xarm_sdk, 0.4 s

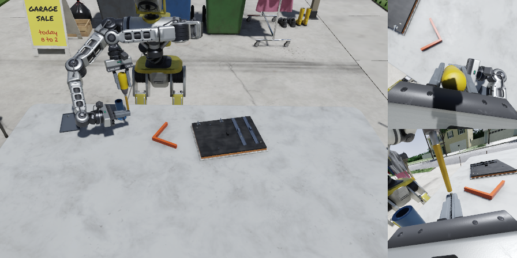R 461 -98 98, -41 90 -15, 91 42 0, 2. L 465 -89 260, 33 16 -93, 42 -91 0, 37. Base. Camera 1570 227 978, -75 0 -66, -1 100 0
right.set_servo_cartesian([461.2, -97.6, 98.2, -179.3, -81.3, 114.1])
right.set_gripper_position(14)
left.set_servo_cartesian([465.1, -88.9, 259.7, -179.9, -21.5, 24.9])
left.set_gripper_position(287)
base.move(0.0, 0.0, 0.0)

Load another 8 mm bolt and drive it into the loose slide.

right.set_servo_cartesian([461.1, -97.7, 97.6, -179.5, -81.3, 114.2])
right.set_gripper_position(0)
left.set_servo_cartesian([463.9, -86.8, 258.3, -179.9, -21.5, 24.9])
left.set_gripper_position(212)
